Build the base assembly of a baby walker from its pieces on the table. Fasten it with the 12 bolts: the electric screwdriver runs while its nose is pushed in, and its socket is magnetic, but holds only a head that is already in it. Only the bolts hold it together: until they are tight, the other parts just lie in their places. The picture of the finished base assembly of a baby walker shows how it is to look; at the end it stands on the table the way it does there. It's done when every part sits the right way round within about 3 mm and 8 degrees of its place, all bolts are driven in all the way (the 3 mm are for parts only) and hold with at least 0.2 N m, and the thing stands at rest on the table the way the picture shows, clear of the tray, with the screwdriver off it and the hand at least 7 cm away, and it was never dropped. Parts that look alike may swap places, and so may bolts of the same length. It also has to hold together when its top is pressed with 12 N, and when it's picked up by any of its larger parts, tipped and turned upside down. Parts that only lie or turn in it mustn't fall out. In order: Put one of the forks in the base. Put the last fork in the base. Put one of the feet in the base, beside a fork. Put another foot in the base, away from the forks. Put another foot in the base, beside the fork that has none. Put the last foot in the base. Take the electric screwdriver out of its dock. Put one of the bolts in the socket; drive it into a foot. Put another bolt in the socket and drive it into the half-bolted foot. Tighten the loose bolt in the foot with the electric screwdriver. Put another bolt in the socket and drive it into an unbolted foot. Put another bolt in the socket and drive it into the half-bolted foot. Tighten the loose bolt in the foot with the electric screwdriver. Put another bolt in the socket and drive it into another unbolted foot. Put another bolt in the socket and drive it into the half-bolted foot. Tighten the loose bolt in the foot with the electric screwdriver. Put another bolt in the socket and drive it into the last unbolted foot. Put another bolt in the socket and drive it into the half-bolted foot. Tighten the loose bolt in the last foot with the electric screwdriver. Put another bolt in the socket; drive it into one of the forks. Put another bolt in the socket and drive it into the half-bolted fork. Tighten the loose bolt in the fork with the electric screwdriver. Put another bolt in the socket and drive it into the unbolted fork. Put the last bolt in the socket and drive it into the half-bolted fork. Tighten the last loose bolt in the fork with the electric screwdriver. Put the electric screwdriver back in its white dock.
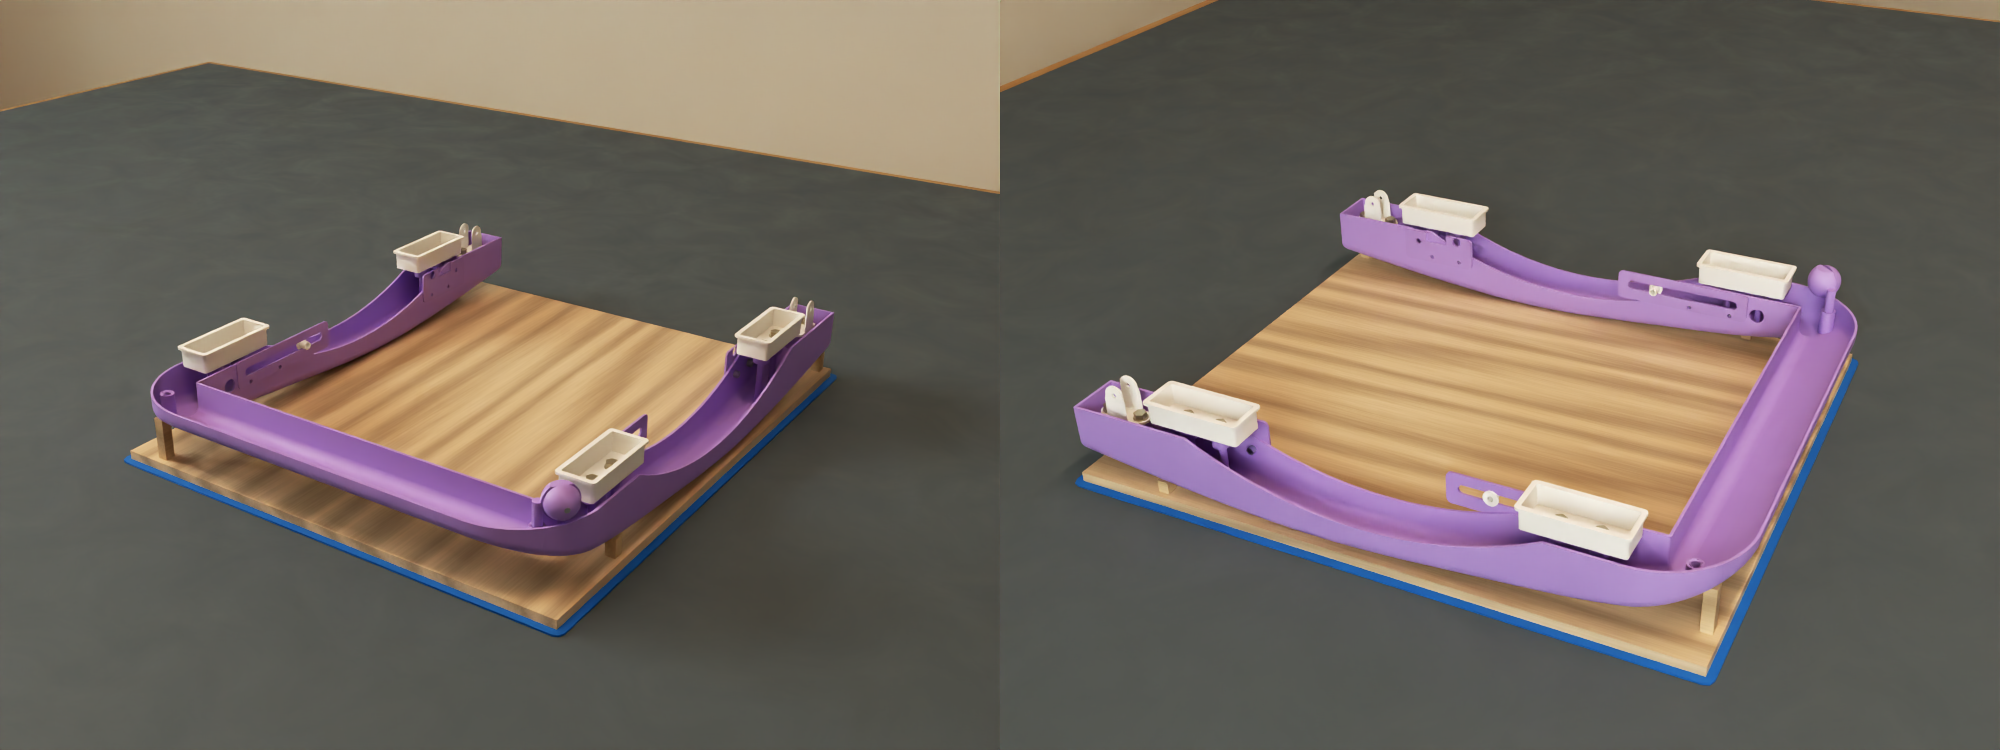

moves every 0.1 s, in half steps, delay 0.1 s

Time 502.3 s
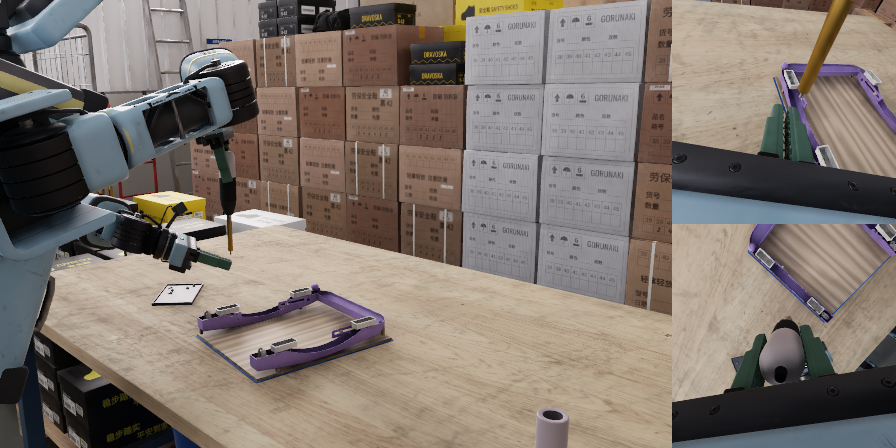C513 R442551591521598500497500400036e453505518 L439599593589540521523500403004e324561619

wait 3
R503498497 L498500501498500501505
R523504487500494500500 L485496501491494499500
R548510473500488500500 L475494503480488499500
R570516458500484500500 L476500509464480501500
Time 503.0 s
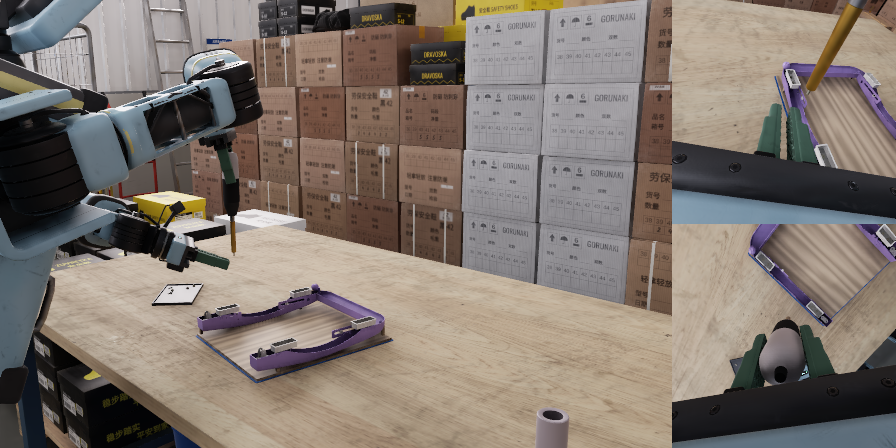C513 R447553588521598501502501400036e458506514 L436599594589541522527493404008e322561620

R582520451498480501500 L484506519453472501500
R590522449498478501500 L487510522449468502500
R590520450500478500500 L488512524449468502500
R590518449500478500500e551512431 L488510524449468500500
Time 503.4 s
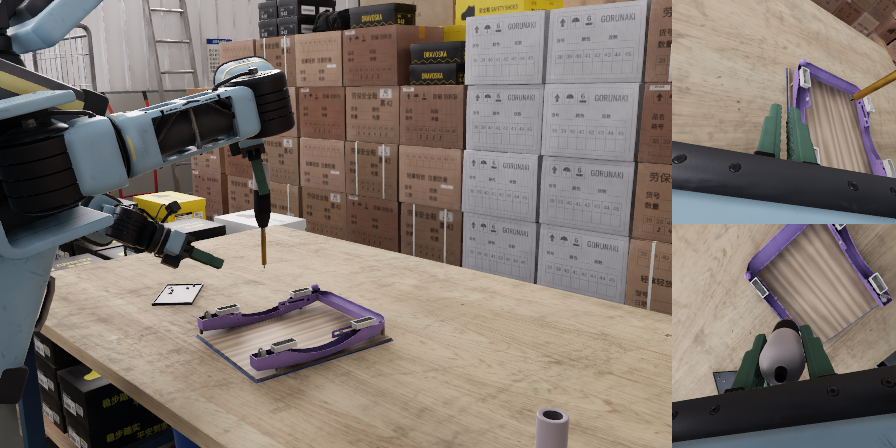C513 R466558578521598504518500402036e472510501 L433601598583550524547460421008e319562619

R588518449500478500500 L487510522449466500500
R588518449500478500500 L487508522451466500500
R586522450498478501500 L487510522451466500500
R585520453500478500500e528512440 L485510523452464499500
